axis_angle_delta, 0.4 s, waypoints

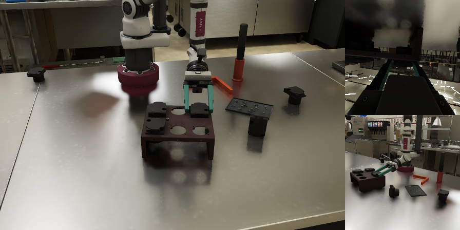R 448 120 88, 91 -23 -34, 24 97 0, 58. Camera 1201 -133 531, -84 19 -51, 22 98 1

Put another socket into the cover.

position: -0.2 0.1 1.0; rotation: 0.22 0.98 0.00 0.1
